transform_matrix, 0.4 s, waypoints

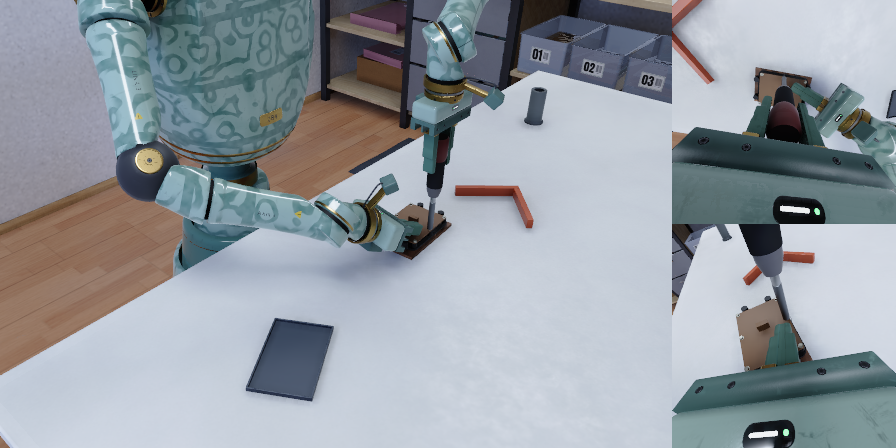R 492 27 800, 18 88 -44, 98 -20 0, 0. L 504 63 929, 0 0 -100, 0 -100 0, 34. Base. Camera 1022 -779 1446, -55 62 -55, 75 67 0
right matrix: 0.088 0.980 0.180 0.492 0.427 -0.200 0.882 0.027 0.900 -0.001 -0.436 0.800; gripper: 0.000
left matrix: 1.000 0.001 -0.002 0.504 0.001 -1.000 -0.004 0.063 -0.002 0.004 -1.000 0.929; gripper: 0.034
base: 0.000 0.000 0.000

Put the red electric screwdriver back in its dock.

right matrix: 0.088 0.980 0.179 0.489 0.431 -0.200 0.880 0.020 0.898 0.000 -0.440 0.805
left matrix: 1.000 0.000 -0.002 0.499 0.000 -1.000 -0.002 0.077 -0.002 0.002 -1.000 0.981; gripper: 0.025
